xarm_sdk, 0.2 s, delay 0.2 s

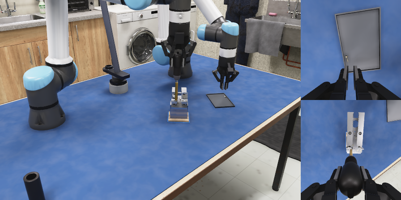R 438 -19 272, -4 3 -100, 71 71 -1, 35. L 429 335 68, 1 0 -100, -69 -72 -1, 10. Camera 1119 -760 592, -68 59 -44, 66 75 -1
right.set_servo_cartesian([438.3, -18.8, 272.1, -179.4, -2.7, 134.9])
right.set_gripper_position(348)
left.set_servo_cartesian([429.3, 335.4, 68.2, -179.6, -0.1, -43.5])
left.set_gripper_position(100)

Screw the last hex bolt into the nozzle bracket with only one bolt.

right.set_servo_cartesian([438.3, -18.9, 269.8, -179.5, -2.7, 134.9])
right.set_gripper_position(0)
left.set_servo_cartesian([429.3, 335.4, 68.2, -179.7, 0.0, -43.5])
